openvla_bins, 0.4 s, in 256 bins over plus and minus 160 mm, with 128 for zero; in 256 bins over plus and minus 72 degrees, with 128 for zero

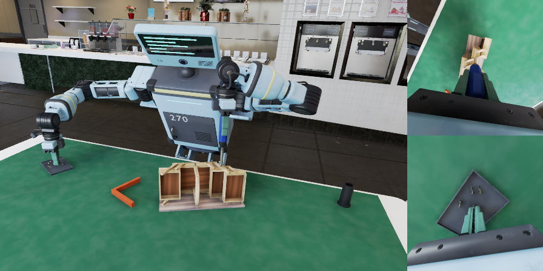R -688 125 1252, -3 92 38, -10 -38 92, 2. L 70 -19 945, -3 93 38, 12 38 -92, 28. Base. Camera 1386, 3 -93 -38

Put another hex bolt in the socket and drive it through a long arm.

128 128 128 128 128 128 0 128 135 131 128 128 128 1 128 128 128
